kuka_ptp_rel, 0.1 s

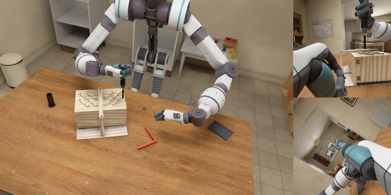R joints 45 33 -32 112 121 -54 29, 524 47 402, -66 75 6, 75 66 1, 0, tips 84 118 99, 32 46 76, 7 44 71. L joints 40 55 -36 90 135 -58 -58, 610 236 142, -18 -69 -70, -56 66 -50, 0, tips 24 -50 133, 28 -65 135, 9 -56 79. Torso joints 516. Base. Camera 1587 381 1150, -74 -17 -65, -29 95 8

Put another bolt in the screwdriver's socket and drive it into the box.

R: PTP_REL {A1 1.87, A2 -2.18, A3 -1.60, A4 -1.58, A5 -0.41, A6 -0.69, A7 0.33}
L: PTP_REL {A1 -1.00, A2 -0.17, A3 0.94, A4 0.17, A5 2.04, A6 1.20, A7 1.62}
L: GRIP(0.3)
